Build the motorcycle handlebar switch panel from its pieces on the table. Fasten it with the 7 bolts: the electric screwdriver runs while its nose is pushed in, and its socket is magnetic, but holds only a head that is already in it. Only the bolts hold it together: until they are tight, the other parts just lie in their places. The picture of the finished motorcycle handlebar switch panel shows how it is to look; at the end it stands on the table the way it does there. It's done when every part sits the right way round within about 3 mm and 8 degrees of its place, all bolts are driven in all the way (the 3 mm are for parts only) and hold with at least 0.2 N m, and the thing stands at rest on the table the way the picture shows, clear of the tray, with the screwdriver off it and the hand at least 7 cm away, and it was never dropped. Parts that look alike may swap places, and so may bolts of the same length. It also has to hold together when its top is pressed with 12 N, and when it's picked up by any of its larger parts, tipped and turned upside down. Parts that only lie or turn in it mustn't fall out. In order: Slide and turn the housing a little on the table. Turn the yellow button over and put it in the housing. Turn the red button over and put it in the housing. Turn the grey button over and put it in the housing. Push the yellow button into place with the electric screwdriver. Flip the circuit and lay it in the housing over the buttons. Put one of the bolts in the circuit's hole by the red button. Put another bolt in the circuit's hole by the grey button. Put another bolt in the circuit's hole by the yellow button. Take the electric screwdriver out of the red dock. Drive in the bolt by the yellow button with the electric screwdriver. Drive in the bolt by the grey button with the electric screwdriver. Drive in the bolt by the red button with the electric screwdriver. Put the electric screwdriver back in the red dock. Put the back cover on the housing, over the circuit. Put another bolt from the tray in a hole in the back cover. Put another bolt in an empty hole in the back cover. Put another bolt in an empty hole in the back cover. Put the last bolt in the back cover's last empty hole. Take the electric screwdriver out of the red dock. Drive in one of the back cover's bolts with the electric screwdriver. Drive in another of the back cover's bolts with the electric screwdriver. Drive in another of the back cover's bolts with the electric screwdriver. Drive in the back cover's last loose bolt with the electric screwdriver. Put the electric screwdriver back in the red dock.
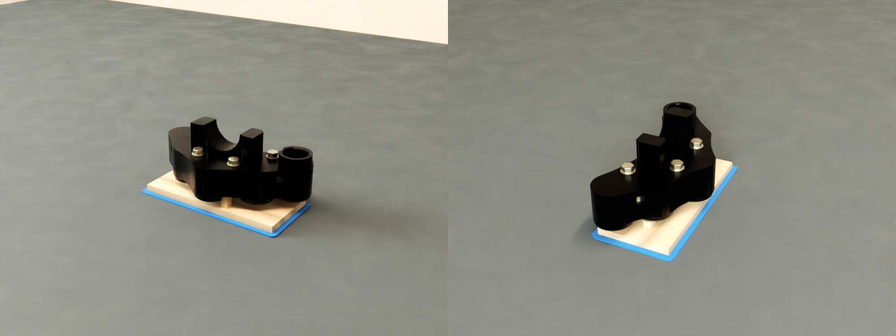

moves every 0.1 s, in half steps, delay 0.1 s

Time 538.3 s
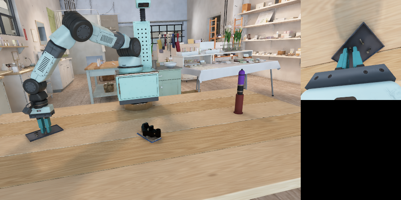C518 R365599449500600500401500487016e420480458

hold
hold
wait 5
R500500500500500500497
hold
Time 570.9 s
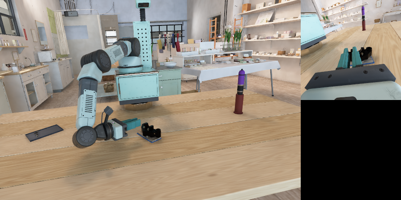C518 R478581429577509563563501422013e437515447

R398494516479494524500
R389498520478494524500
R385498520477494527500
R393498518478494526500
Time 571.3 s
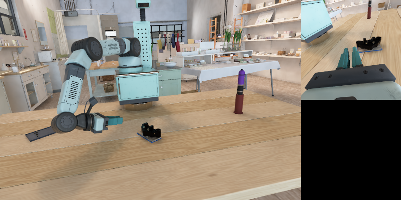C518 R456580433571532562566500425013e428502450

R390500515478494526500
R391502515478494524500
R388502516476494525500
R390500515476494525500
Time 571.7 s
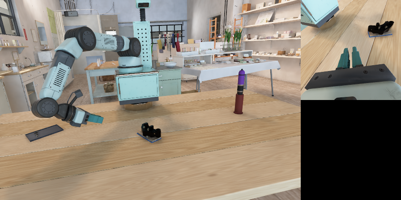C518 R433580436561554558568500427013e422491454

R387502514476494525500
R386506513476494525500
R385508515475494523500
R383508516475494523500
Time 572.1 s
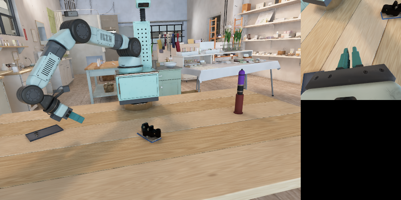C518 R409581440548573549571500430013e416483460

R383512516475494523500
R389516514475494523500
R384518513475494523500
R384518511475494523500
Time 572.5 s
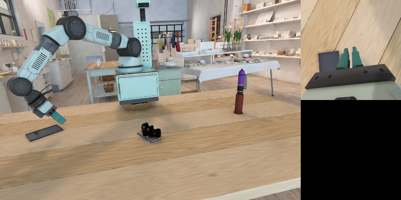C518 R385584443533587536574500433013e409480466

R386520513475494523500
R391520513475496523500
R401518511476496521500
R412516508479496517500
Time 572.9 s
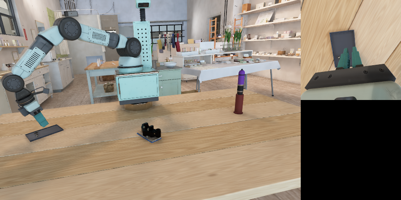C518 R362588446518596521576500435013e402480472

R431516505484496513500
R448518504487498510500
R470520501492498506500
R486518502497500503500
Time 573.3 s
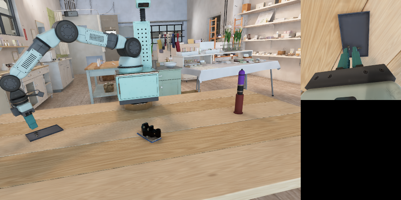C518 R351592447510599512578500437013e397483477

R497512499
hold
hold
hold
hold
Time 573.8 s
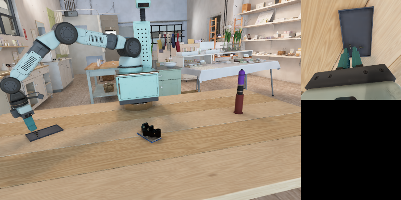C518 R350593447510599512577500437013e397484476

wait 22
R502502504
R506504510
R513508516
R517510519
R517512519
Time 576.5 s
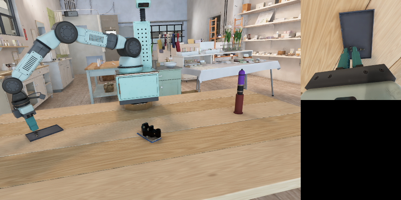C518 R352595449510599512577500437013e397482477

R513514516
R509514511
R505512507
R501512502
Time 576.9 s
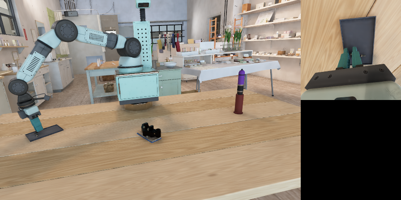C518 R354597452509599512577500437013e397481477

R500510500
hold
hold
R500500500
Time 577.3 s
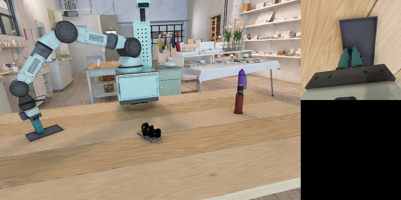C518 R354599452510599512577500437013e397482477

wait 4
R500500500500500500495
hold
hold
R500500500500500500497
hold
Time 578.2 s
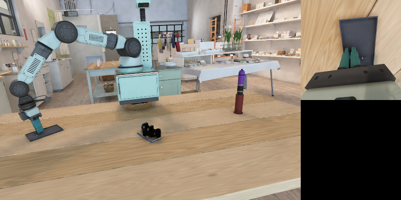C518 R354599452510599512577500437007e397482477

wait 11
R500498500
R503488501500498500500
R506476500502496499500
R532464498505488496500
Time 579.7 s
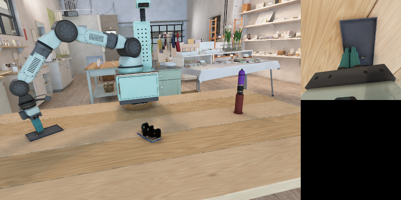C518 R355596452510599513578501438007e397480477

R560460494511478491500
R586466493517468489500
R598478490521462489500
R604484489524460490500
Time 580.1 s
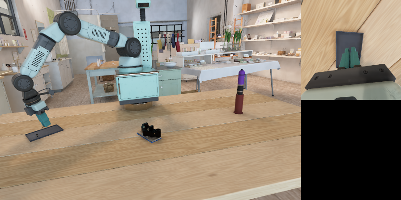C518 R371590451512596525589500455007e406473471

R605484487525460492500
R603480488525460492500
R604478489526458494500
R600482491526460496500
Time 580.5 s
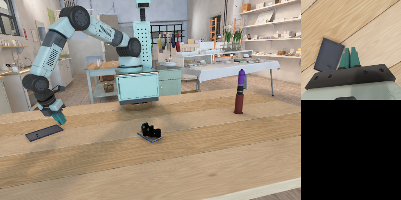C518 R392586448507589545599501483007e421470462

R601484488525460498500
R601486488526460500500
R600484491527460502500
R598488492525460503500
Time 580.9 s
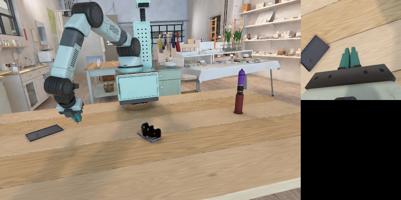C518 R413583446492579560599501512007e439470453

R597488488526458505500
R596488486525458507500
R595488484524460510500
R595488484522460512500
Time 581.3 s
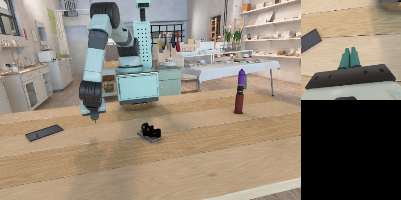C518 R433580443469567567591501541007e459473448

R598490485522460512500
R602492484523460514500
R599494478520460516500
R594494476518460518500
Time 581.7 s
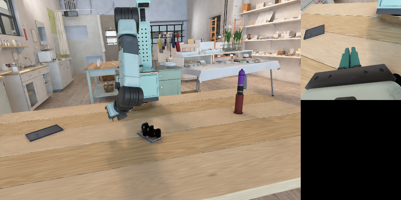C518 R456578438441550563573501568007e481480447

R597496477518458518500
R595496478517460519500
R593496479515460520500
R599498476514458522500
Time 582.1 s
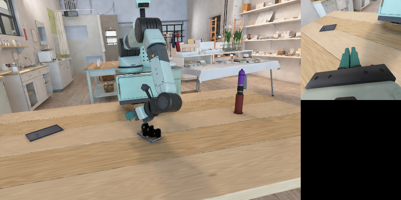C518 R474577434421536550553500585007e501491451

R600498476512458523500
R600498476508460525500
R595498478507462523500
R587502479505464522500
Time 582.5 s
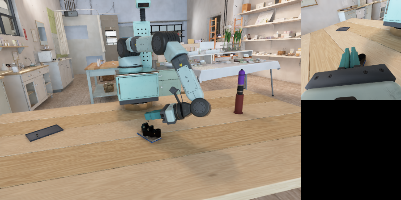C518 R494576428405518526527500596007e519506459

R568504481503468518500e552568548
R542514482502474516500
R517522489503482512500
R500522494500490506500
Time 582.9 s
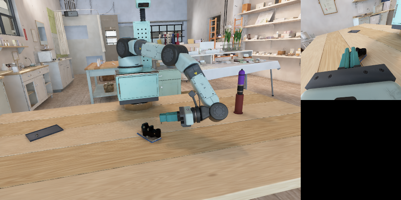C518 R505579425401507508508500600007e526519467

R490516498
hold
hold
hold
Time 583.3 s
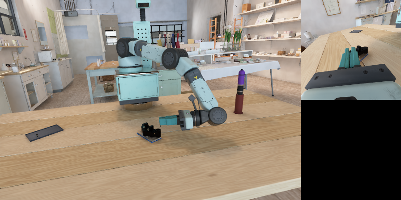C518 R503581425400506507507501600007e526520467

hold
hold
hold
R498500501
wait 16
R497500499
R487502501
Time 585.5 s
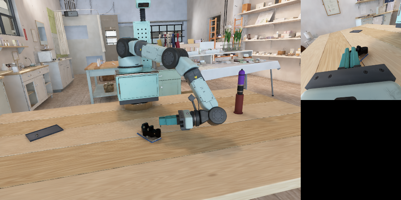C518 R503581425400506507507501600007e526520467

R479502502
R475504502
R479506502
R484512502
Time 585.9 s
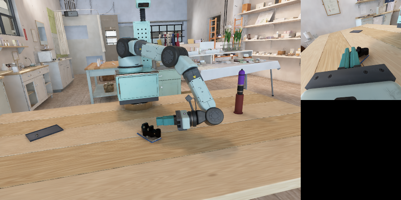C518 R499582425400506507507501600007e525517466

R492512501
R496510500
R499506498
R500504500
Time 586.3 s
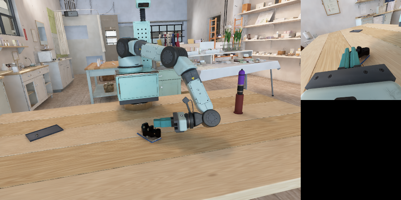C518 R497584425400506507507501600007e525519465

hold
hold
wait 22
R500502500
R500504500
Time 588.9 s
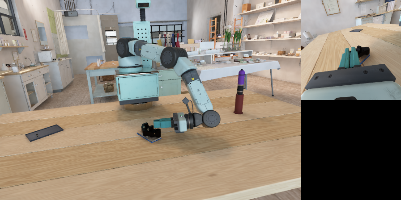C518 R497584425400506507507501600007e525519466

R500504500
hold
R500502500
hold
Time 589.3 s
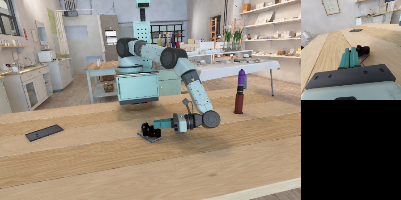C518 R497585425400506507507501600007e525520466

R500504500
hold
R499504498
R499504498
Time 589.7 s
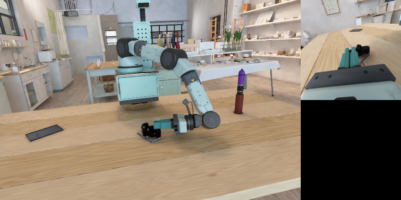C518 R497586425400506507507501600007e525521466

R498504501
hold
hold
hold
